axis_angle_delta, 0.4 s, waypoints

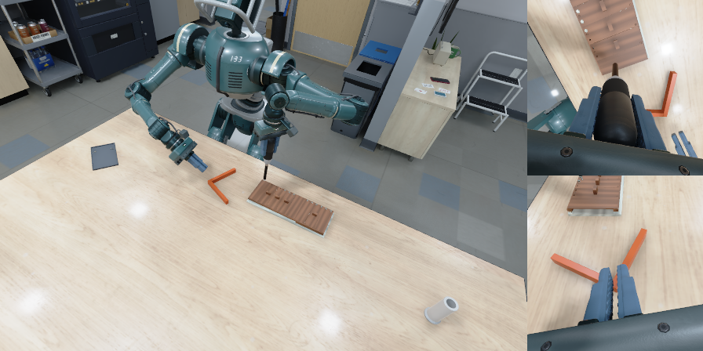R 420 114 848, -12 81 -57, 96 24 13, 7. L 326 336 980, 1 -1 -100, 85 -52 1, 33. Base. Camera 1007 639 1612, -64 -29 -71, -49 87 9

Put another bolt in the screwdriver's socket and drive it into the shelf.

right position: 2.5 -9.2 0.6; rotation: -0.74 -0.61 0.28 14.2; gripper: 0.9
left position: -3.6 5.4 -2.6; rotation: 0.45 0.52 -0.73 0.9; gripper: 0.0
base: 0.0 0.0 0.0
